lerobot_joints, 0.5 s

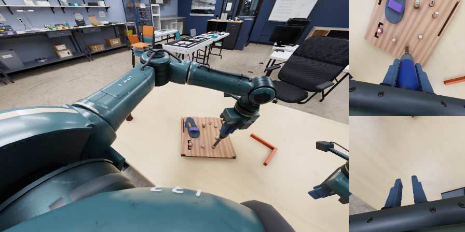R joints 86 57 -96 107 -94 82 -10, 440 -260 130, 0 0 -100, 87 -49 0, 21. L joints 95 16 -99 88 90 -91 117, 477 48 180, 6 15 -99, 71 -70 -7, 32. Torso joints 380. Base. Head 35 43. Camera 97 48 553, 60 42 -68, 57 -82 0
{"right_j1.pos": 86.3, "right_j2.pos": 56.6, "right_j3.pos": -95.6, "right_j4.pos": 106.8, "right_j5.pos": -94.3, "right_j6.pos": 82.4, "right_j7.pos": -9.6, "right_grip.pos": 19, "left_j1.pos": 95.3, "left_j2.pos": 15.6, "left_j3.pos": -98.5, "left_j4.pos": 88.2, "left_j5.pos": 89.7, "left_j6.pos": -90.6, "left_j7.pos": 117.3, "left_grip.pos": 29, "t1.pos": 379.5, "forward.pos": 0.0, "left.pos": 0.0, "turn_left.pos": 0.0, "pan.pos": 35.1, "tilt.pos": 42.9}

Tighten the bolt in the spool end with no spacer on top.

{"right_j1.pos": 86.2, "right_j2.pos": 56.5, "right_j3.pos": -95.6, "right_j4.pos": 106.7, "right_j5.pos": -94.3, "right_j6.pos": 82.4, "right_j7.pos": -9.7, "right_grip.pos": 19, "left_j1.pos": 94.8, "left_j2.pos": 15.8, "left_j3.pos": -98.8, "left_j4.pos": 88.2, "left_j5.pos": 89.1, "left_j6.pos": -90.2, "left_j7.pos": 117.3, "left_grip.pos": 0, "t1.pos": 379.5, "forward.pos": 0.0, "left.pos": -0.1, "turn_left.pos": 0.0, "pan.pos": 34.9, "tilt.pos": 43.0}
